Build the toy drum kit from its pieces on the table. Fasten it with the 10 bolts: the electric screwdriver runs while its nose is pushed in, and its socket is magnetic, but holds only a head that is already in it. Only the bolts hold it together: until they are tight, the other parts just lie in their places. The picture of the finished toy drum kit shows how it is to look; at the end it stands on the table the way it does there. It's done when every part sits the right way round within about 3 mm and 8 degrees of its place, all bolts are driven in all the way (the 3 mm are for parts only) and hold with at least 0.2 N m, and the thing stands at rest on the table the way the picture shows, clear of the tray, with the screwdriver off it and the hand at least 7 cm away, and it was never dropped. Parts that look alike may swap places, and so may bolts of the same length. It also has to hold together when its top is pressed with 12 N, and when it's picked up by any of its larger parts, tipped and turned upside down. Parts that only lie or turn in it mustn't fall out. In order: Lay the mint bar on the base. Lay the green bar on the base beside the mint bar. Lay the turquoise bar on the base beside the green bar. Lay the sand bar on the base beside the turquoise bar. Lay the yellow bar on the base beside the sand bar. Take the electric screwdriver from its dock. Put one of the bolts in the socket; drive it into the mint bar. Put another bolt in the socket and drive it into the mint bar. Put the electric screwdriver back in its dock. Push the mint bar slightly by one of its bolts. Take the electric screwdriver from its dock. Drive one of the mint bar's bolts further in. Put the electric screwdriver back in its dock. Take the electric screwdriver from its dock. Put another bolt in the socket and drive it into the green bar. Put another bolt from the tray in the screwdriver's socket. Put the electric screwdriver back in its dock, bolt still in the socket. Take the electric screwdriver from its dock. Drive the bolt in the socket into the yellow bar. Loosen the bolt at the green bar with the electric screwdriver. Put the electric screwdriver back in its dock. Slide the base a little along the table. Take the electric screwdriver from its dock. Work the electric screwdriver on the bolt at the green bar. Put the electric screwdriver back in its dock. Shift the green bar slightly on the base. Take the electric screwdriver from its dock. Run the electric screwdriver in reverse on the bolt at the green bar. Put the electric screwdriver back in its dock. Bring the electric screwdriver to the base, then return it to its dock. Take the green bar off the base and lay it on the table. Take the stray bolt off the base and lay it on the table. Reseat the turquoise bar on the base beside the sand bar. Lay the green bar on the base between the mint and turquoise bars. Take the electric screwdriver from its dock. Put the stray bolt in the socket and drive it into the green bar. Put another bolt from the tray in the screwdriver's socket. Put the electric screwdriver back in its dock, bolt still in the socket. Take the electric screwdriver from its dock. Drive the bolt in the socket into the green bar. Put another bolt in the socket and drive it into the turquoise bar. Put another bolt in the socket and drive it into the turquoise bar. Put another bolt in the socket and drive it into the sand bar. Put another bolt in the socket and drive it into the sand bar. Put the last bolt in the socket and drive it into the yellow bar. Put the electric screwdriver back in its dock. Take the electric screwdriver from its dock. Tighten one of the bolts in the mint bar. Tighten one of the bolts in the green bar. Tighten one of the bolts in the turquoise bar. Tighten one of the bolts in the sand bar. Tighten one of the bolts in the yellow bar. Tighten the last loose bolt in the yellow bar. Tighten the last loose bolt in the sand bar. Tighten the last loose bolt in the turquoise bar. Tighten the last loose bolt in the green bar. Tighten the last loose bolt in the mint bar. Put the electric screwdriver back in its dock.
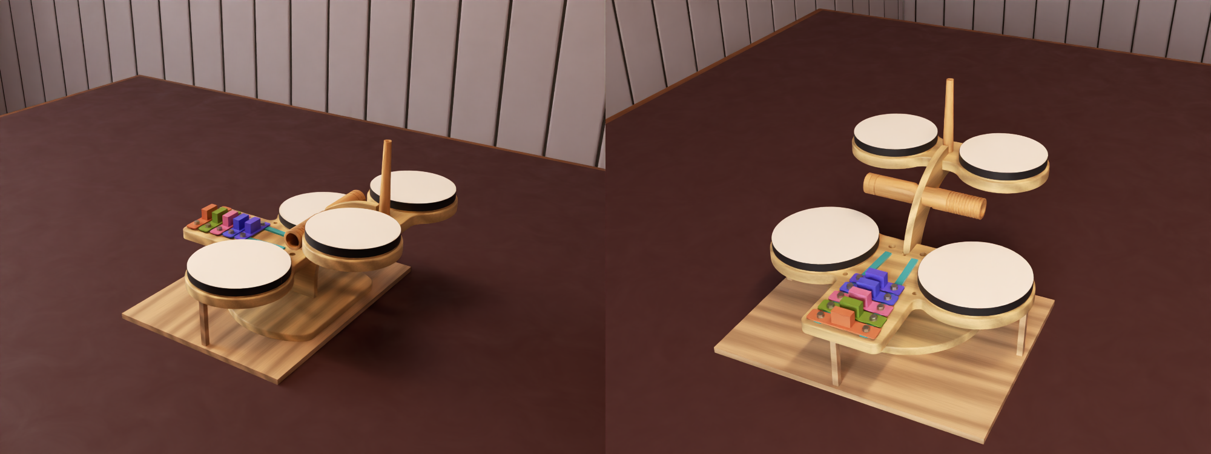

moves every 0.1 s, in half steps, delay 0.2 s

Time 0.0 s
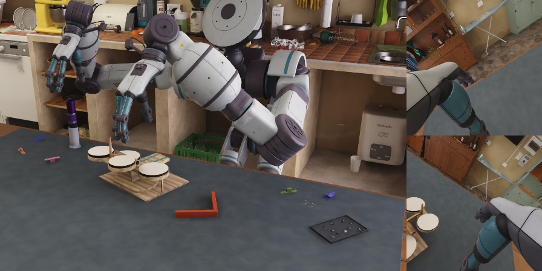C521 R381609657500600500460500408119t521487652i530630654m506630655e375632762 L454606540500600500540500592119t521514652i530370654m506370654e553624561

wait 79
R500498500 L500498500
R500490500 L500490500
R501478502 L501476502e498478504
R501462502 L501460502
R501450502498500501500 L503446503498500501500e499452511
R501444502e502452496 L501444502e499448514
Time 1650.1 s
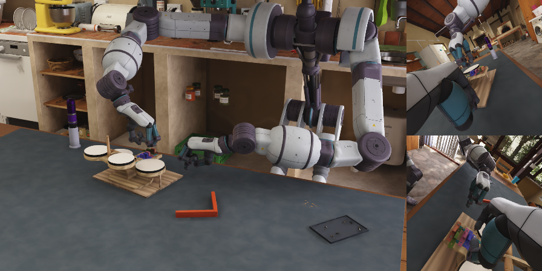C521 R444668653500600500585500448013t524535633i526582635m508555593e438573765 L485683641456588517588546488000t529446600i526440654m508446593e643663630

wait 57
R498496501t500496500i499504500 L504496500
R497486502500502500500t500492501i499507500 L513488499
R491468508500508500500t500490501i499510500 L528478492
R482448513500514500500t498489505i498510505 L544468484499498498500
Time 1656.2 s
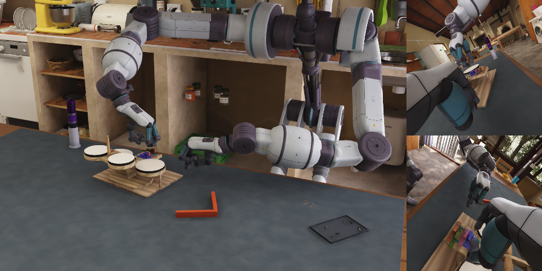C521 R443666653500600500585500447021t524529633i525587635m508555593e438573766 L487682641456588517588546488000t529446600i526440654m508446593e644663629

R478430518500518500500t498490510i497510510 L558464471500494496500
R476418522500520500500t497494508i498506508 L566468462499492494500
R477414524500522500500t499497504 L572476448499488494500
R474412523500522500500 L574480437497486492500
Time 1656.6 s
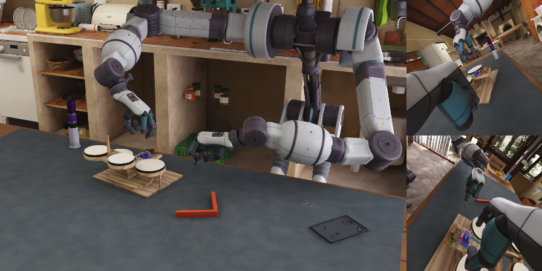C521 R439651658500600500577500436038t521518643i522598644m508555593e439571775 L499675634458590514590543491000t529446600i526440654m508446593e654660626

R466416526500524500500e508504554 L576484434498484489500
R456424532500528500500t501500500 L577482434498484489500
R445446541502534499500 L579486434498484489500
R440468547500538500500 L581488433498484489500
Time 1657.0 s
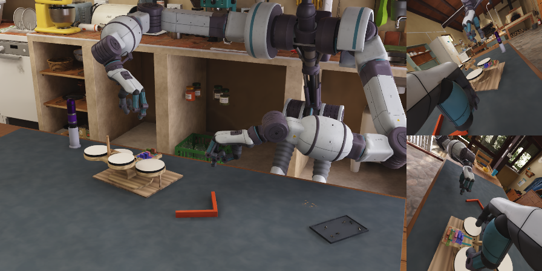C521 R433636663500600500565500424038t522518643i522598645m508555593e441571787 L513672622462592509592538500000t529446600i526440654m508446593e669655624

R434486553500540500500 L580488432498484489500
R428498559500542500500 L574490430498482489500
R427502557500540500500e518538555 L573492431500482488500e556472488
R434504548501536502500 L574496430501484490500
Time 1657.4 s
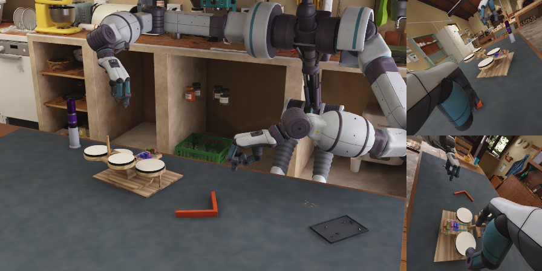C521 R419632673501600500541499409038t522518643i522598645m508555593e444575800 L530669608468595503594532511000t529446600i526440654m508446593e682650623

R450502533501528502500 L575496432501484490500
R469498519501518502500 L571494432499484491500
R485502509501508502500 L571496437499484491500
R495502503 L576498436500484488500
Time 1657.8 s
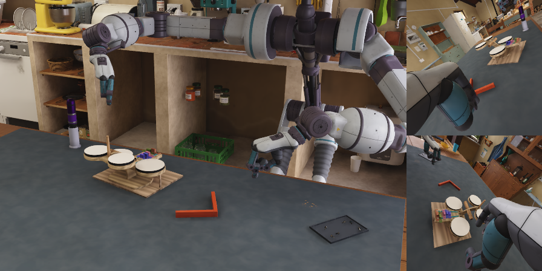C521 R408632681501600500521500402038t522518643i522598645m508555593e447581807 L546668593474596500594526523000t529446600i526440654m508446593e694644622

L579498434500484488500e550462502
R500500500500500500500 L581496433501484490500
L581498433501484490500
L579502434503484489500
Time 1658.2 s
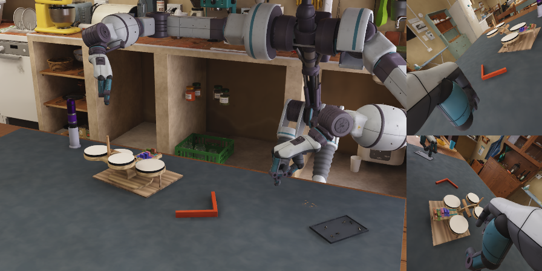C521 R407632682500600500520500402038t522518643i522598645m508555593e447581808 L563668580481598498592519534000t529446600i526440654m508446593e704637623

L578504433503482489500
L581502433501482490500
L582504430501484490500
L579502430503484489500e527470502
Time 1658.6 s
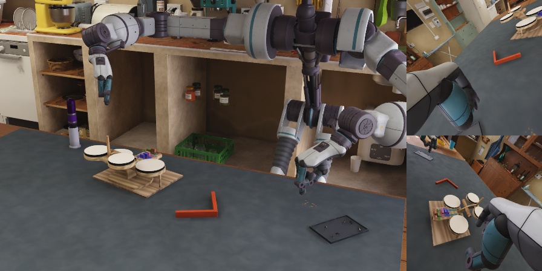C521 R407632682500600500520500402038t522518643i522598645m508555593e447581808 L580668566488599497588512545000t529446600i526440654m508446593e713631624

L575504432504482491500
L573506436502484492500
L572510441502486492500
L566508443502486492500
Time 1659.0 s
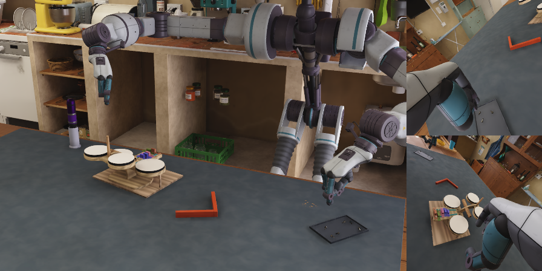C521 R407632682500600500520500402038t522518643i522598645m508555593e447581808 L596669552495600499583505555000t529446600i526440654m508446593e718626625

L553506453502488492500
L535504466501492494500
R500500500 L518502484501496497500
L506500494
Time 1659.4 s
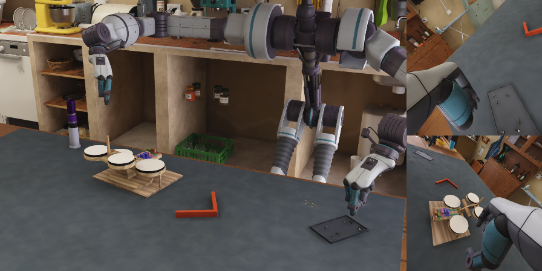C521 R407632682500600500520500402038t522518643i522598645m508555593e447581808 L608670542499600500578500562000t529446600i526440654m508446593e719624625

hold
hold
hold
L500500500
hold
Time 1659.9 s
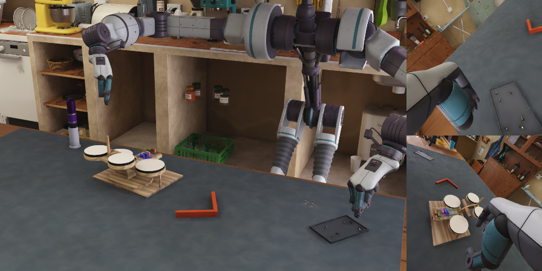C521 R407632682500600500520500402038t522518643i522598645m508555593e447581808 L609670541500600500578500563000t529446600i526440654m508446593e719624625

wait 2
Lt500499502i499497501
Lt499500518i497480505
Lt496520545i496459505
Lt493554549i497448500
Lt494565530i499455496
Lt497544508i500470494
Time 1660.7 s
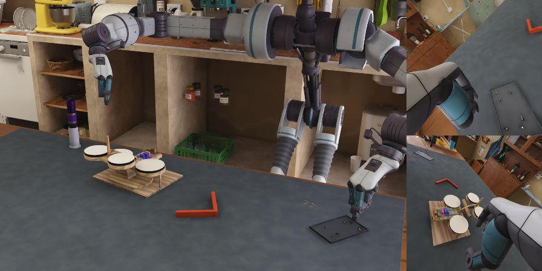C521 R407632682500600500520500402038t522518643i522598645m508555593e447581808 L609670541500600500578500563006t527454634i522409659m508446593e719624625

Lt499520498i500486496
Lt500508498
hold
Lt500502499
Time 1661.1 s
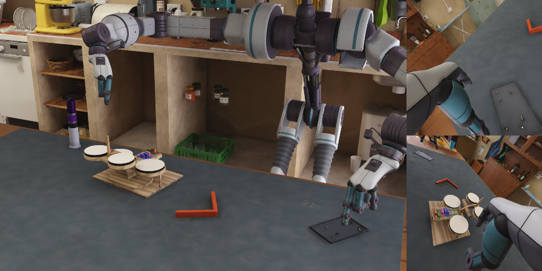C521 R407632682500600500520500402038t522518643i522598645m508555593e447581808 L609670541500600500578500563083t522512652i522371653m508446593e719624625

Rt500498502i500502503m500500502
Rt501492506i502511508m499502519
Rt502481509i504522509m498520544
Rt500475507i508522506m500559555
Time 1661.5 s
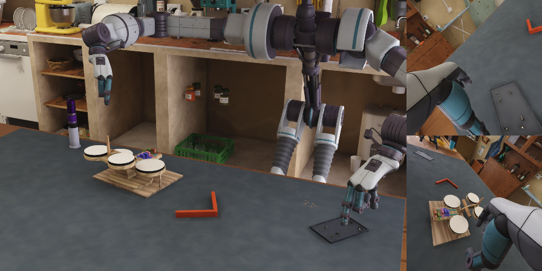C521 R407632682500600500520500402041t522516644i522600647m508555595e447581808 L609670541500600500578500562085t522513652i522371653m508446593e719624625

Rt497479503i507514502m502569538
Rt500489500i507505500m502544514
Rt499495499i504504499m501523501
Ri502504499
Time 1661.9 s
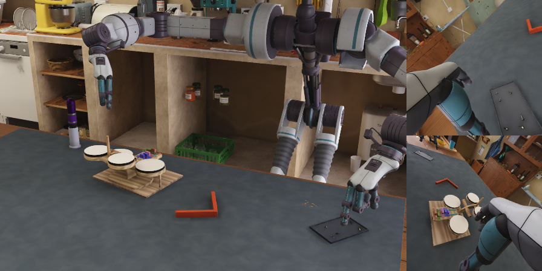C521 R407632682500600500520500402115t522488652i531626655m509621655e447581808 L609670541500600500578500563085t522514651i522371653m508446593e719624625

hold
hold
hold
hold
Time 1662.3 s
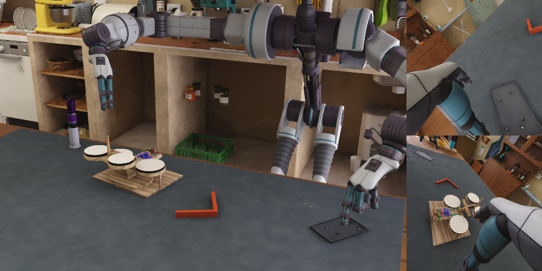C521 R407632682500600500520500402119t521486652i533629654m509630655e447581808 L609670541500600500578500563085t522514651i522371653m508446593e719624625

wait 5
Ri500499500 Lt500498501i500503501
R495498503500506500500t500504501i500496501m500497499 L500502500t499490502i499511502
R487496510500512500500t500507501i500494500m500493499 L502504499t499487502i499514502
R474494523500528500500t500510501i501494499m500491500 L501508497t500486501i500513501
R455492537500544500500t500510500i501493498m500490500 L502514499t500489500i500511500
R438492552500562500500t500510500i500492499m500490500 L500520500t500491500i500510500
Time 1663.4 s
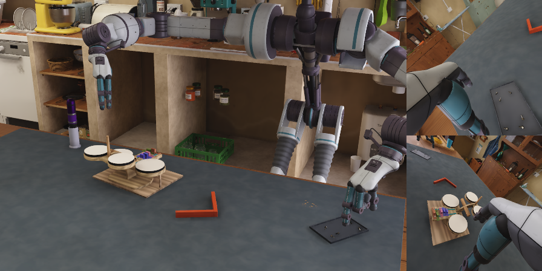C521 R406632683500600500514500401111t522492653i533621656m509624654e448583810 L609671541500600500578500562067t521502654i521383655m508446593e719624625

R429496563499574503500t500510500i500491500m500489500 L502524499t500491499i500510495e501500502
R425500568499578503500m500495500 L502524499t500491495i501510489
R425498568501576502500t500506500i500494500m500495500 L502520499t501490489i502510485
R422498567501576502500i500498500m500498500e515510524 L500516500t502490484i503509486
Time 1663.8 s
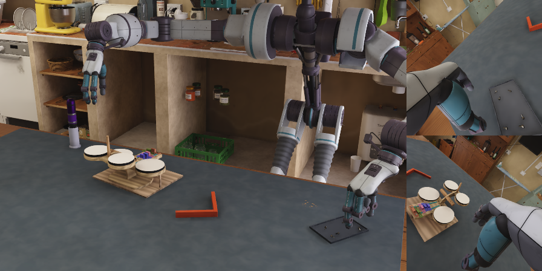C521 R391631696501600500461500408084t522506653i534610654m509611654e453590819 L609676540500600500578500562044t522488652i522400649m508446593e719625626

R417500568501578502500t500513500i500494500m500493499 L500510500t502493487i502509492
R419500567501574502500t501522499i499489500m500489499 L500504500t501493491i501509497
R426504563502568503500t500499500i500500501m500499500 L498504501t500492495i501509499
R441504546502552503500i500504500 Lt500491498i501510500
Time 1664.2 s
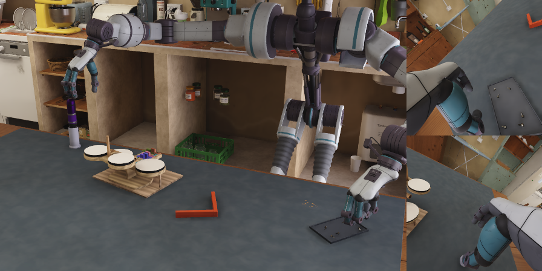C521 R376631709501600499423501437070t522515653i534604654m509605654e455591823 L609678541500600500578500563029t524477637i525411636m508446593e719625626

R463502528502534503500 Lt500493499i501510500
R481500514501518502500 Lt501494500i501505500
Lt501493500i501505500
Rt500499500 Lt500492500i500504500
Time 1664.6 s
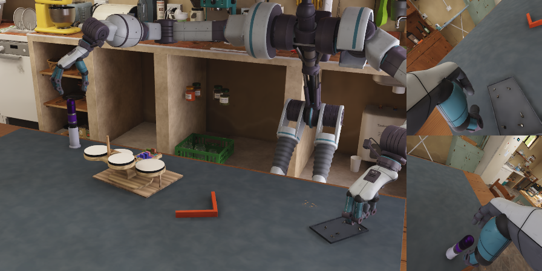C521 R365631717500600499406500465074t522511653i533606655m509606654e455591822 L609678541500600500578500563012t524467633i526423636m508446593e719625626

Lt500491500i500504500
Lt500502499i500502499
Lt500501498i501504498m500500497
Lt500500498i501504498m500501496
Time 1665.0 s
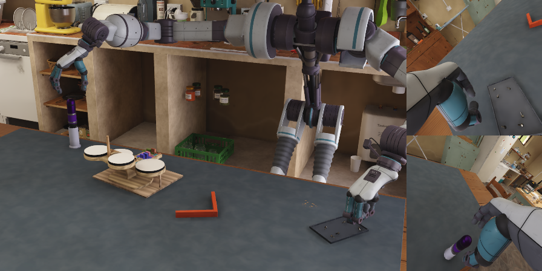C521 R365631718500600499406500467076t522510653i533606654m509606654e455591822 L609678541500600500578500562001t524458634i527428636m508446593e719625626

Lm500500496
Lt500498500m500500496
Lt500498500m500500496
Lm500500496
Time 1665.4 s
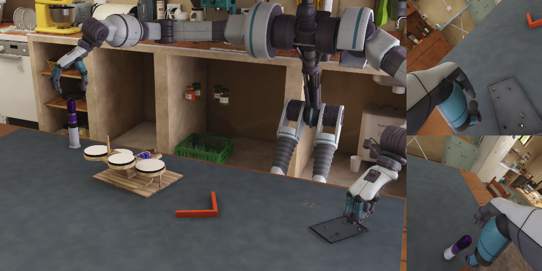C521 R365631717500600499406500466076t522510653i533606654m509606654e455591822 L609678541500600500578500562000t524459632i528432634m508446588e719625626

Lt500498500m500500496
Lt500498502i499496502m500500507
Lm500499508
Lm500500504
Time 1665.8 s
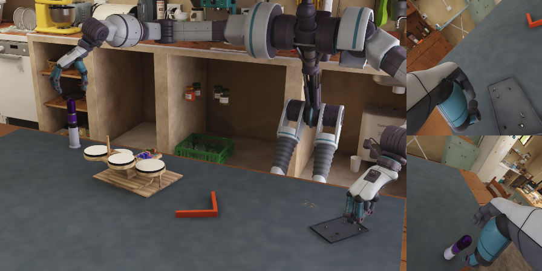C521 R365631717500600499406500466076t522510653i533606655m509606654e455591822 L609678541500600500578500563000t524457632i528432634m509446584e719625626

Lm500500503
Lm500500502
hold
hold
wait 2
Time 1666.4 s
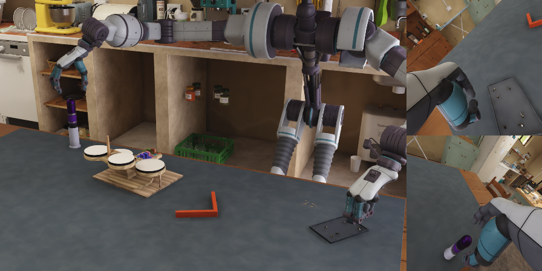C521 R365631717500600499406500466076t522510653i533606654m509606654e455591822 L609678541500600500578500563000t525456634i527428636m509446593e719625626

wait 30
Re498512497
Re499520494
Re499524494
Re499516494
Re500522496
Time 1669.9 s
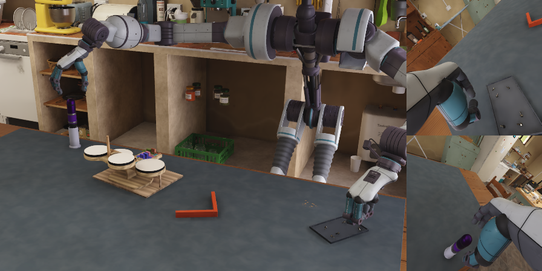C521 R365630717500600499406499466076t522510653i533606654m509606654e454594821 L609677540500600500578501563000t524456634i527428636m509446593e719626626

Re500520493
Re500522493
Re500520493
Re500526493
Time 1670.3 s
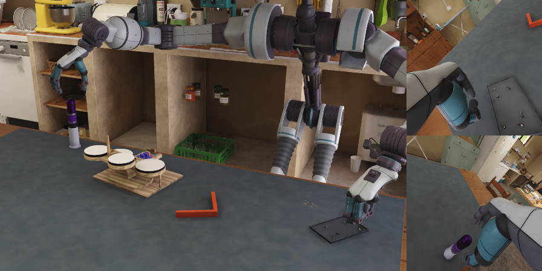C521 R365630717500600499406499466076t522510653i533606654m509606654e455598820 L609677540500600500578500563000t524456634i527428636m509446593e719625626

Re499526491
Re501528490
Re500528488
Re499528487
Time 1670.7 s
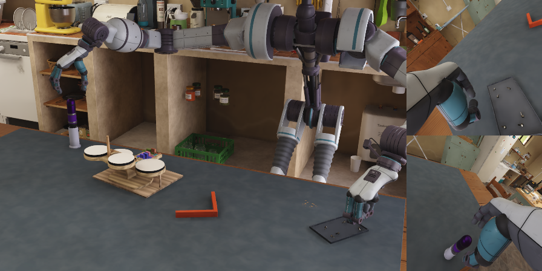C521 R365631718500600499406500467076t522510653i533606654m509606654e455604818 L609678541500600500578500562000t524456634i527428636m509446593e719626626

Re500534486
Re501534483
Re500534481
Re502538480
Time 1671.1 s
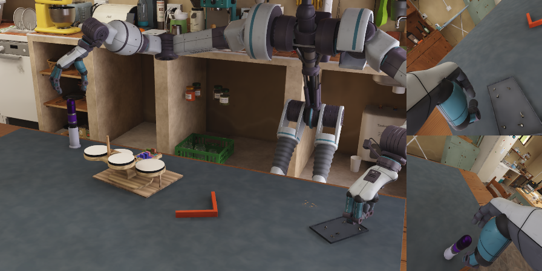C521 R365631717500600499406500466076t522510653i533606654m509606654e455611816 L609678540500600500578500563000t524456634i527428636m509446593e719626626

Re502540477
Re501540476
R500502500e502540473
Re503540470
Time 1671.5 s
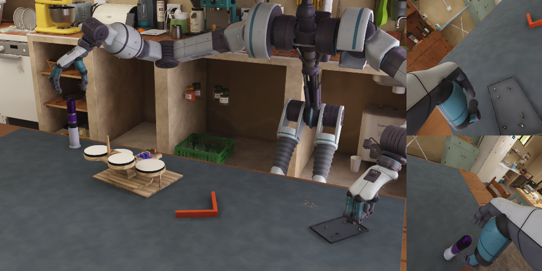C521 R365631718500600499406500466076t522510653i533606654m509606654e456619811 L609678541500600500578500563000t524456634i527428636m509446593e719626626

Re503540467
Re503542467
Re501530476
hold
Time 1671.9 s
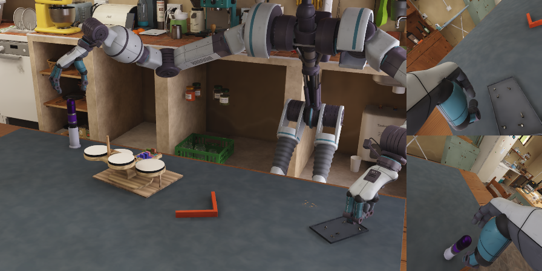C521 R365631718500600499406500466076t522510653i533606654m509606654e456628805 L609678541500600500578500562000t524456634i527428636m509446593e719626626

hold
hold
hold
hold
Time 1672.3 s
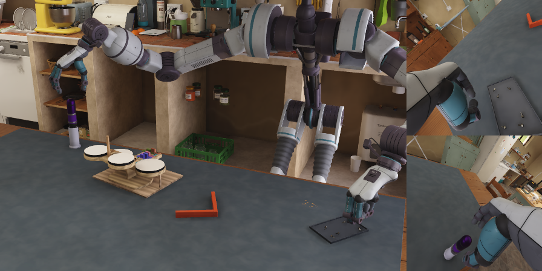C521 R365631718500600499406500466076t522510653i533606654m509606654e456630803 L609678541500600500578500562000t524456634i527428636m509446593e719626626

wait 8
Rt500502500i500498500m500499500
R499506498t500505500i500495500m500495500
R498514497501500502500t500505500i500495500
R495530496t500501500i500499500m501500500
R492546498503500501500t500506500i500497500m500498500
